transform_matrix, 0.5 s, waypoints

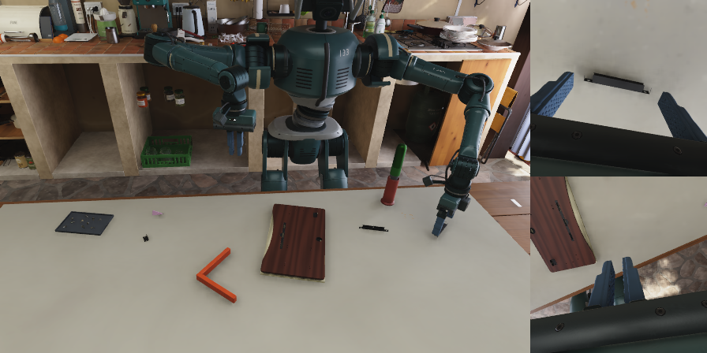R 370 -300 1035, 0 0 -100, -24 -97 0, 12. L 455 362 794, 0 0 -100, -66 75 0, 110. Base. Camera 1274 -316 1543, -83 10 -55, 10 99 2
right matrix: 0.970 -0.244 0.004 0.370 -0.244 -0.970 0.003 -0.300 0.004 -0.004 -1.000 1.035; gripper: 0.012
left matrix: -0.753 -0.659 0.001 0.455 -0.659 0.753 0.002 0.362 -0.002 0.001 -1.000 0.794; gripper: 0.110
base: 0.000 0.000 0.000

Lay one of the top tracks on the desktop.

right matrix: 0.970 -0.244 0.000 0.370 -0.244 -0.970 0.004 -0.300 -0.001 -0.004 -1.000 1.035
left matrix: -0.750 -0.661 0.001 0.455 -0.661 0.750 0.001 0.363 -0.002 0.001 -1.000 0.770
